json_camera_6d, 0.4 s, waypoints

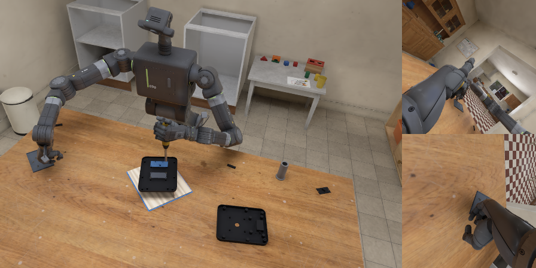R -674 124 1426, 33 37 87, -91 38 18, 4, tips 17 33 106, 18 61 108, 6 44 74, -10 40 66, -21 39 60. L -192 -57 1259, -84 -47 28, 47 -38 80, 0, tips 66 -95 79, 22 -43 78, 5 -39 76, -11 -39 75, -29 -46 75. Base. Camera 1126, 7 -76 -65
{"right": {"position": [-0.674, 0.124, 1.426], "rotation": [0.265, 0.849, -0.458, -0.905, 0.383, 0.185], "gripper": 0.004, "thumb": [0.017, 0.033, 0.106], "index": [0.018, 0.061, 0.108], "middle": [0.006, 0.044, 0.074], "ring": [-0.010, 0.040, 0.066], "little": [-0.021, 0.039, 0.060]}, "left": {"position": [-0.192, -0.057, 1.259], "rotation": [0.272, -0.797, -0.539, 0.474, -0.376, 0.796], "gripper": 0.000, "thumb": [0.066, -0.095, 0.079], "index": [0.022, -0.043, 0.078], "middle": [0.005, -0.039, 0.076], "ring": [-0.011, -0.039, 0.075], "little": [-0.029, -0.046, 0.075]}, "base": [0.000, 0.000, 0.000]}

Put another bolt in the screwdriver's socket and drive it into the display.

{"right": {"position": [-0.724, 0.115, 1.438], "rotation": [-0.179, 0.830, -0.528, -0.948, -0.002, 0.319], "gripper": 0.004, "thumb": [0.017, 0.033, 0.107], "index": [0.018, 0.060, 0.107], "middle": [0.006, 0.044, 0.074], "ring": [-0.010, 0.040, 0.066], "little": [-0.021, 0.039, 0.060]}, "left": {"position": [-0.192, -0.058, 1.259], "rotation": [0.267, -0.800, -0.537, 0.475, -0.376, 0.796], "gripper": 0.000, "thumb": [0.065, -0.096, 0.080], "index": [0.022, -0.043, 0.074], "middle": [0.005, -0.040, 0.071], "ring": [-0.011, -0.041, 0.071], "little": [-0.029, -0.046, 0.073]}, "base": [0.000, 0.000, 0.000]}
